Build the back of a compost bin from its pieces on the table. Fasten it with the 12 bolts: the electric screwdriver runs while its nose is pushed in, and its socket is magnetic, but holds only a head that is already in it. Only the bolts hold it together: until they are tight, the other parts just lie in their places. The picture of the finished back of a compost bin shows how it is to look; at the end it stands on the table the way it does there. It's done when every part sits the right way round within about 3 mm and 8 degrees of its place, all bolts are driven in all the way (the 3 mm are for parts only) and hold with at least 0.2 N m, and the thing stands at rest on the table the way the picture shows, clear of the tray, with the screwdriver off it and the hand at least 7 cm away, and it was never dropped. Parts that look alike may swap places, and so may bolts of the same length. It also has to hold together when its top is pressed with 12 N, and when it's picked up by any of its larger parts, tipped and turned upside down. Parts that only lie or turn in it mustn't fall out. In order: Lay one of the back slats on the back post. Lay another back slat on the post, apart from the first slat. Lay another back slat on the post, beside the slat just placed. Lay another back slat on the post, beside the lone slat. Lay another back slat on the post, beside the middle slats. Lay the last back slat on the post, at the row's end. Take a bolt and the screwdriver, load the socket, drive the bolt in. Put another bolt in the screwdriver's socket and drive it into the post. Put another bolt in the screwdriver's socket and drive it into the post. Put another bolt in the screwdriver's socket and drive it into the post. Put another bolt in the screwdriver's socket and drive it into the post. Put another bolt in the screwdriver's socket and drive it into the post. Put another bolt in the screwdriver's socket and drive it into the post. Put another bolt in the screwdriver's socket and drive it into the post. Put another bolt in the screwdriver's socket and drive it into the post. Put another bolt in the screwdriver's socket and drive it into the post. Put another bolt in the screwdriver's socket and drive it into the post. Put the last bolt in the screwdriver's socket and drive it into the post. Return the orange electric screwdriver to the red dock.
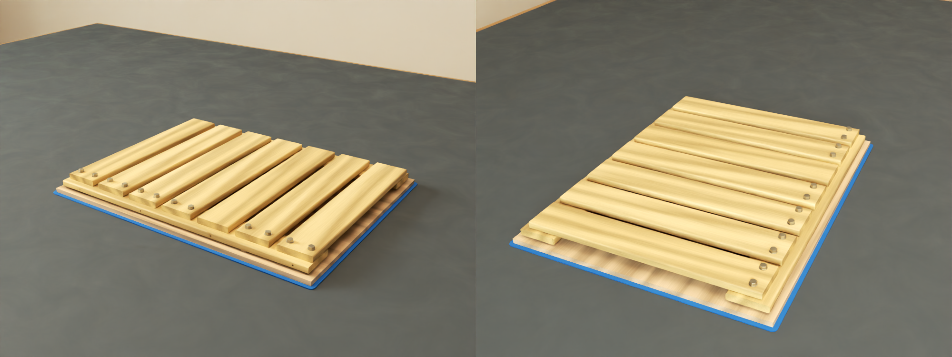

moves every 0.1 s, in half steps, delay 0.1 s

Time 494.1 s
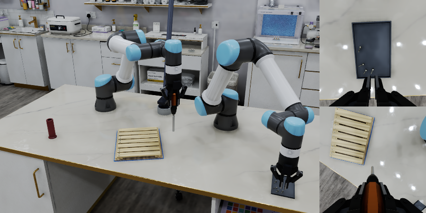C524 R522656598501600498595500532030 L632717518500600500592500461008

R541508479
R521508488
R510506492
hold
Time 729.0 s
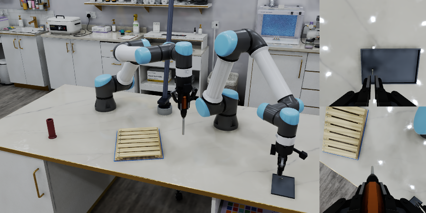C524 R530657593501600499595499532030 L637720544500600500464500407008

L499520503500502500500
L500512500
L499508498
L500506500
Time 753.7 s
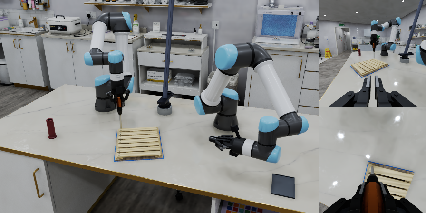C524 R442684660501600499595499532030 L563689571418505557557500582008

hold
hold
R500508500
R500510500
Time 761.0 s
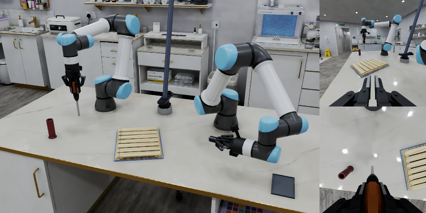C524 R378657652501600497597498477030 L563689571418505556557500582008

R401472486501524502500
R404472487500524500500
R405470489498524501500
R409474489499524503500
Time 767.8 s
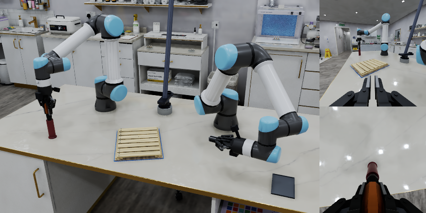C524 R342688647499600496586499449030 L563689571418505557557500582008

R501504502
hold
hold
hold
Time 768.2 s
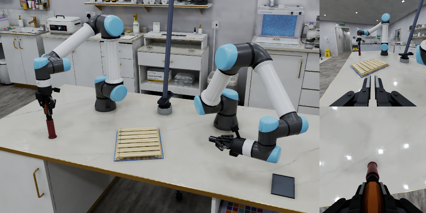C524 R342688647499600496586499449030 L563689571418505557557500582008

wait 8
R500502504502500499525
hold
hold
R500500500
hold
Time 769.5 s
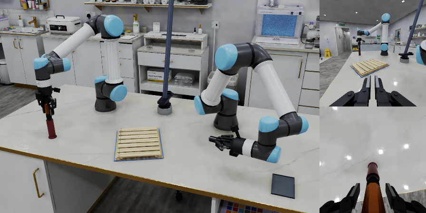C524 R342688648499600497586499449055 L563689571418505557557500582008

R500494500
R500486500
R500472500
R500456500
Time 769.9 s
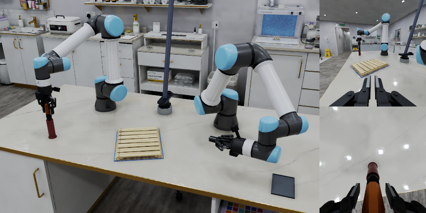C524 R342686648499600497586499449055 L563689571418505557557500582008

R500434500
R500418500
R499406498
R499408498
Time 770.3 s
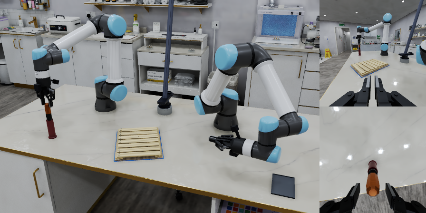C524 R342671648499600497586499449055 L563689571418505556557500582008

R499416498
R500432500
R500450500
R500470500
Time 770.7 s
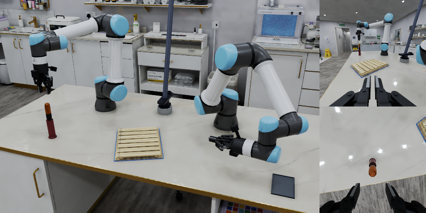C524 R342654648499600496586499449055 L563689571418505557557500582008

hold
R500498500
hold
hold
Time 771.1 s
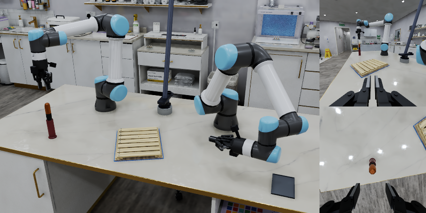C524 R342651648499600497586499449055 L563689571418505557557500582008

hold
hold
hold
hold
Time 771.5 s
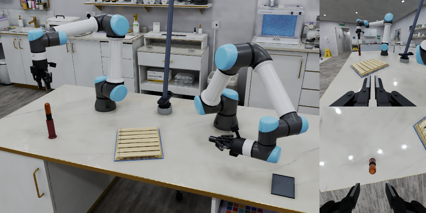C524 R342651648499600497586499449055 L563689571418505557557500582008

hold
hold
hold
hold
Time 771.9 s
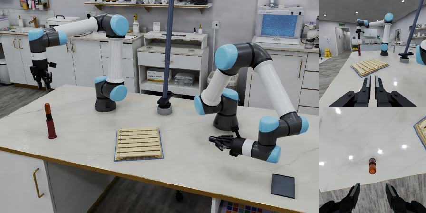C524 R342651648499600497586499449055 L563689571418505557557500582008

done
